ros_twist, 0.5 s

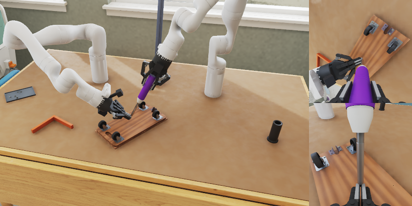R 436 -50 62, -26 72 -65, 94 34 0, 2. L 397 49 225, 17 -45 -88, 3 89 -45, 36. Camera 1430 303 868, -80 -18 -57, -22 98 0

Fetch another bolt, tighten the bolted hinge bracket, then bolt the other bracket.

right_twist: {linear: {x: 0.000, y: 0.001, z: -0.002}, angular: {x: 0.01, y: 0.00, z: 0.00}}
right_gripper: {position: 0.000}
left_twist: {linear: {x: 0.001, y: 0.000, z: 0.006}, angular: {x: 0.00, y: 0.00, z: 0.00}}
left_gripper: {position: 0.027}
